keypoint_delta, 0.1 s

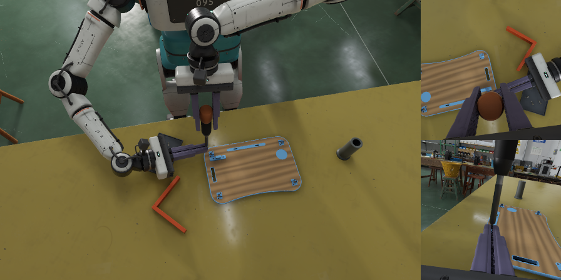R -21 800 359, 92 23 32, 33 0 -95, 2. L -9 623 349, 3 94 -34, -100 0 -9, 35. Base. Camera 871, 0 90 44, 100 0 0

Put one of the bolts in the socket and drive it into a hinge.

R500500500501498496498498504 L500500500510500501490500499 B500500500
